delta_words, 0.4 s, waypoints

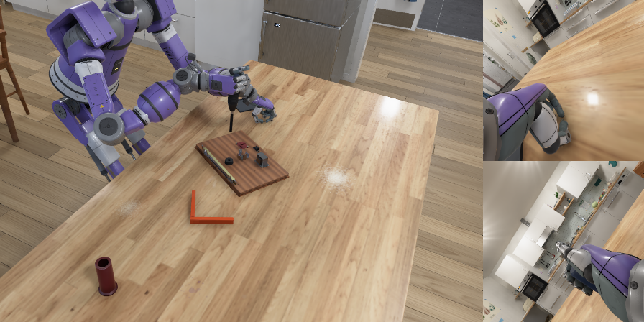R 75 640 1298, 83 -8 55, 55 -5 -83, 0, tips 66 95 80, 21 38 78, 5 35 75, -11 33 73. L 170 961 1499, 7 100 2, -95 7 -30, 2, tips 18 -35 107, 19 -60 108, 7 -44 75, -10 -40 66. Base. Camera 1717, 5 62 79, 100 -8 0

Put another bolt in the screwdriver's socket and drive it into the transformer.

R right 0 tipaway 0t499500500i501502494m501503494r500501495 L right 2 away 4 ccw 15t500500499i500500500m500500500r500500500 B500500500
